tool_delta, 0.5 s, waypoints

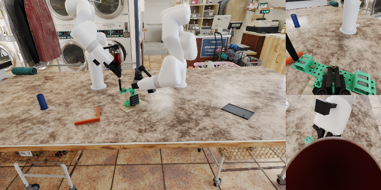R -155 265 852, 66 75 -3, -4 0 -100, 30. L -55 383 891, -81 34 48, 51 0 86, 3. Camera 525, -1 45 89, 100 3 0

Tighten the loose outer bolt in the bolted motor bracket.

R495500503501499499470 L496502500500499499497
